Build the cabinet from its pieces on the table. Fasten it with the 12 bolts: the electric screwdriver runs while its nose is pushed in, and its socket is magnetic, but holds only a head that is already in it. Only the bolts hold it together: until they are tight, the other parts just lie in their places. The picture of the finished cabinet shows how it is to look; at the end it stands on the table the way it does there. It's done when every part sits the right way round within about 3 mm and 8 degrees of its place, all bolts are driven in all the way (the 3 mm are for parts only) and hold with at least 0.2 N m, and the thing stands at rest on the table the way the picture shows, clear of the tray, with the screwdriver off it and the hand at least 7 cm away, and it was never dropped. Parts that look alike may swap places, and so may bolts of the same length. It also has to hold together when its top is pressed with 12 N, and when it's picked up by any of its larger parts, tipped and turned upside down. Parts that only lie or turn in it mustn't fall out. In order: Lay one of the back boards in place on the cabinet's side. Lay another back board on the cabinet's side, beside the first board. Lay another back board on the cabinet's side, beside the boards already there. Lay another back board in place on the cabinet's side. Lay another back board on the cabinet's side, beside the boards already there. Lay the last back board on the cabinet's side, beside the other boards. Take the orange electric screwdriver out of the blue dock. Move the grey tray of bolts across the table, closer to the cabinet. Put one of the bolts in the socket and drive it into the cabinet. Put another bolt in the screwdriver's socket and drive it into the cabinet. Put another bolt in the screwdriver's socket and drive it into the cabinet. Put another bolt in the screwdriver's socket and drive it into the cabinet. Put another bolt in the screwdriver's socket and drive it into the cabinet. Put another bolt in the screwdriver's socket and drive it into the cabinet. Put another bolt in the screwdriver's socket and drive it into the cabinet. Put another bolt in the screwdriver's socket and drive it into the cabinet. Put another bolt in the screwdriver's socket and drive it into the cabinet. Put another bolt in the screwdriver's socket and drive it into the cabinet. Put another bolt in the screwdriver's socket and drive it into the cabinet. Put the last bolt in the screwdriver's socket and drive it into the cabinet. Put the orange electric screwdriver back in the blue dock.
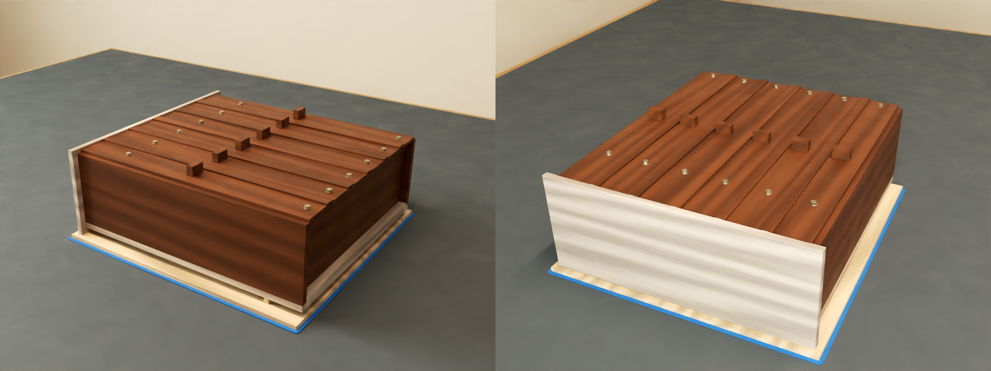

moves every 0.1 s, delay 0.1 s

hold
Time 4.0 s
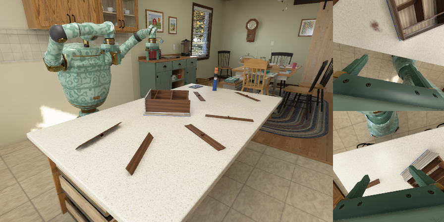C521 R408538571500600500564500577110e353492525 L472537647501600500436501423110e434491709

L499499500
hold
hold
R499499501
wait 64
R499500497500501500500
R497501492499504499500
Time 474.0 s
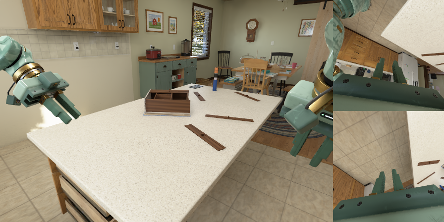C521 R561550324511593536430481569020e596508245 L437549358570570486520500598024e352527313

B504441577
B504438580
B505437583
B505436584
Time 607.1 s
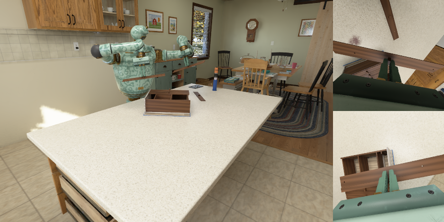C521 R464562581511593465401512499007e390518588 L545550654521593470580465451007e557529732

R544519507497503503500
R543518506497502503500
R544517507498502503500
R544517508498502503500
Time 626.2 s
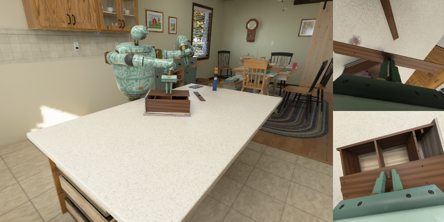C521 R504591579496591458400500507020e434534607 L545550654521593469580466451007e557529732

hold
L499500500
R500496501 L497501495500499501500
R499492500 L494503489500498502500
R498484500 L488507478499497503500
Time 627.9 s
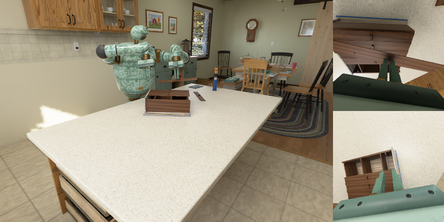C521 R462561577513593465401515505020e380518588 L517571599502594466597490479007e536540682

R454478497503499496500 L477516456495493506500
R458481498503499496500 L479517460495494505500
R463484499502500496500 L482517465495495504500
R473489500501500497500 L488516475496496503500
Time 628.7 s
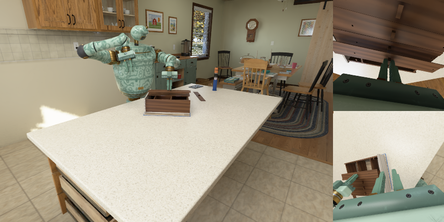C521 R437550576522593470403524504020e355519592 L505584575497591458600500492007e519546669

hold
hold
hold
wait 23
L499501497
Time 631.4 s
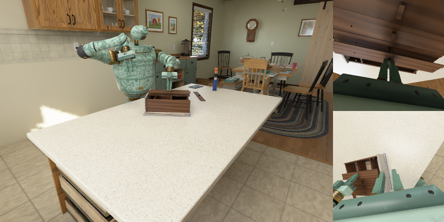C521 R437550576521593470403524504020e355519592 L505585575497591458600500492007e519547669

L499502493
L498503489
L498504486500499500500
L498506487
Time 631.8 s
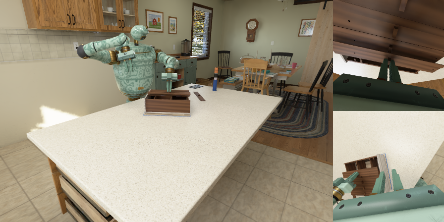C521 R437550576521593470403524504020e355519592 L504586571496591458600500492007e513545665

L499507491
L499507496
L499506499
L499504500
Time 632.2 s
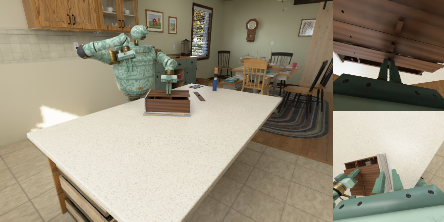C521 R437550576521593470403524504020e355519592 L503590568497591458600500493007e509545663

L498503500
L498502501
hold
L499499501
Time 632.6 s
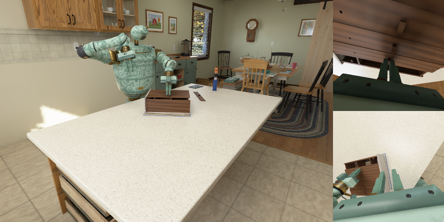C521 R437550576521593470403524504020e355519592 L503591568497591458600500493007e509546663

L499499501
hold
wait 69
L499499501500500501514
hold
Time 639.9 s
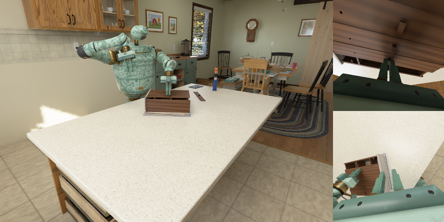C521 R437550576521593470403524504020e355519592 L503591568497591458600500493020e509546663

L500499501500500500500
L500498501
L500495500
L500488501
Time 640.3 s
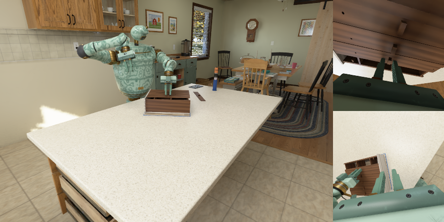C521 R437550576521593470403524504020e355519592 L503590568497591458600500493021e509546663

L500479502
L500469501
L499460499
L499454499
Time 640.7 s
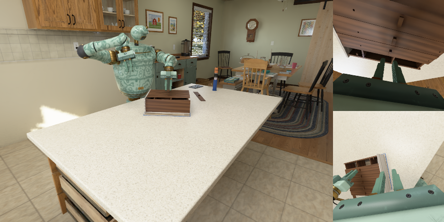C521 R437550576521593470403524504020e355519592 L503577568497591458600500493021e509539663

L500453500
L500455501
L500459501
L500469501
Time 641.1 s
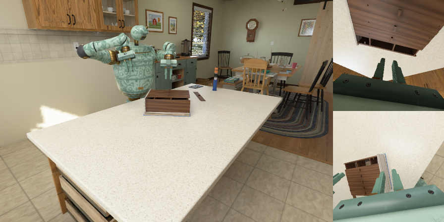C521 R437550576521593470403524504020e355519592 L503558568496591458600500493021e504527661

L500480501
L500490500
L500496500
hold
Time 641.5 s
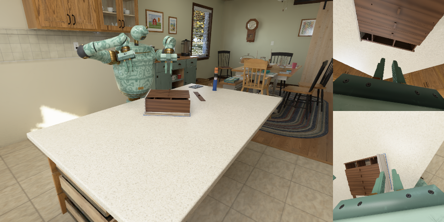C521 R437550576521593470403524504020e355519592 L503553568496591458600500493021e501523661

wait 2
L500499501
L502497502
L507494504499501500500
L513491506498502499500e518498507
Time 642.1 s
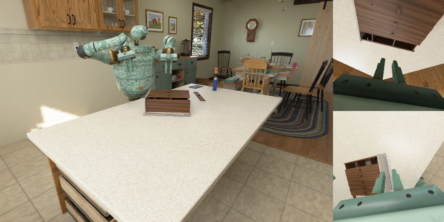C521 R437550576521593470403524504020e355519592 L503552569497591458600500492021e503523661

L519489510498503498500
L523486515498504498500
L527484521499505497500
L531484527499506496500e538500522
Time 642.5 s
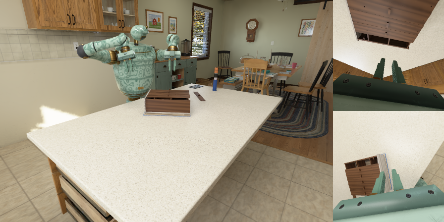C521 R437550576521593470403524504020e355518592 L512547573497589455599497488021e516523667

L533485533499507495500
L533487540499507494500e543501533
L533490547500507493500
L531494553502508492500
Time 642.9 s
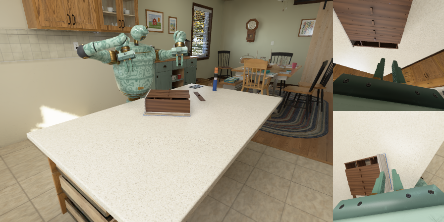C521 R437550576521593470403524504020e355518592 L526541588501588453597488478021e535524681

L528498557504508491500e536502546
L525502560505507491500
L520506562506507491500
L516508563506507491500
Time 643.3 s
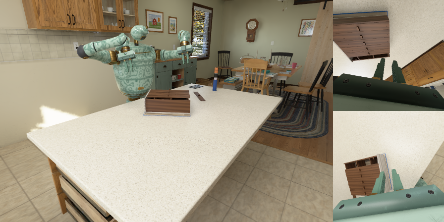C521 R437550576521593470403524504020e355519592 L539541613508590456591476467021e549526702

L512511562507507491500
L508512558508506492500
L505513552508505493500
L503512545507504494500
